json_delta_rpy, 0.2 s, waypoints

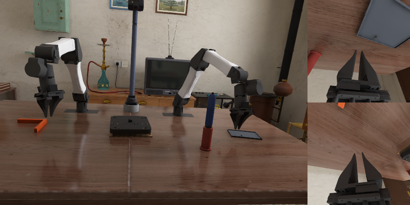R 471 -343 103, 21 19 -96, -68 74 -1, 18. L 426 510 59, 34 1 -94, 4 100 2, 13. Camera 1360 -9 386, -97 11 -23, 10 99 7

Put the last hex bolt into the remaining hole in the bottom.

{"right": {"position": {"x": 0.2, "y": -0.1, "z": 1.2}, "rotation": {"roll": -0.5, "pitch": -0.4, "yaw": 0.6}}, "left": {"position": {"x": -23.8, "y": 47.0, "z": -19.2}, "rotation": {"roll": -0.9, "pitch": 2.0, "yaw": 4.0}}}
